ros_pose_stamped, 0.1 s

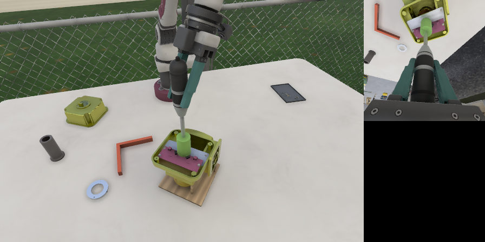R 508 -59 313, 19 -37 -91, 91 41 2, 35. Camera 866 -125 561, -74 15 -65, 22 97 -4
pose: {position: {x: 0.5078, y: -0.0591, z: 0.3133}, orientation: {x: 0.532, y: 0.819, z: -0.109, w: 0.184}}
gripper: {position: 0.0354}

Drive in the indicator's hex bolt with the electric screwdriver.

pose: {position: {x: 0.5079, y: -0.0605, z: 0.3112}, orientation: {x: 0.532, y: 0.819, z: -0.112, w: 0.184}}
gripper: {position: 0.0255}
